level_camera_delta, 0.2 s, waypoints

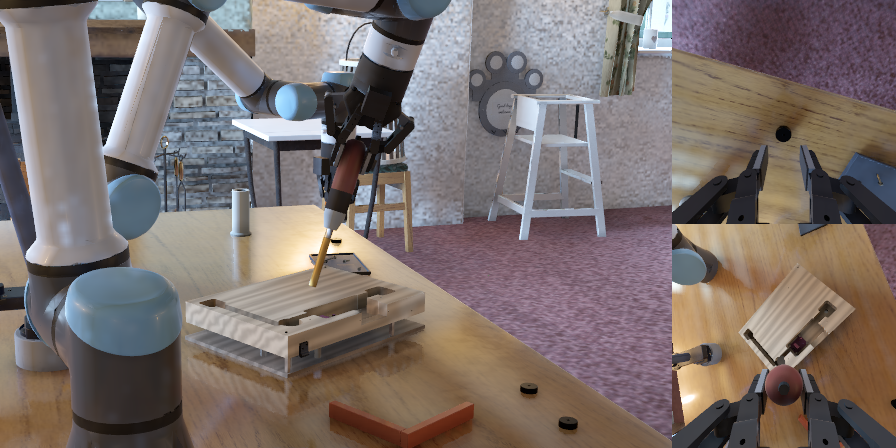R 29 219 1413, -29 92 27, 96 29 4, 33. L 9 453 2127, -1 100 -1, 56 0 -83, 35. Camera 525, 0 22 98, 100 -2 0

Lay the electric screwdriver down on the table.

R519510495488508511490 L500500500
